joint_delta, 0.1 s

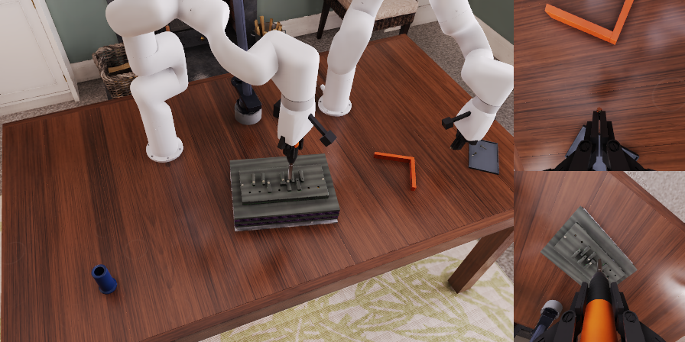R joints 18 1 20 104 0 75 5, 447 -34 1061, 0 1 -100, 53 -85 -1, 30. L joints -53 13 18 125 8 48 -140, 450 568 852, 2 -19 -98, -99 15 -5, 2. Camera 1114 -387 1861, -60 23 -77, 35 94 1

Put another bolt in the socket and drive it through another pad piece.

R500500500495499503500470 L505466527523578551496498
